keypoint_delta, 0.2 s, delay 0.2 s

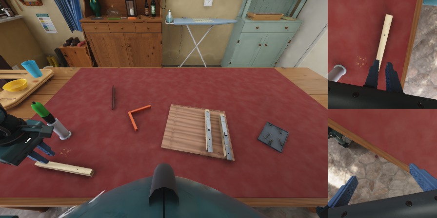R 490 432 60, 2 100 2, 72 -3 70, 110. L -378 397 181, 0 100 0, -16 0 -99, 15. Base. Head 0 45. Camera 524, 0 71 71, 100 0 0

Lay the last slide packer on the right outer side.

R500500500500500500500500500 L497524501497500476505500522 B500500500 E501500
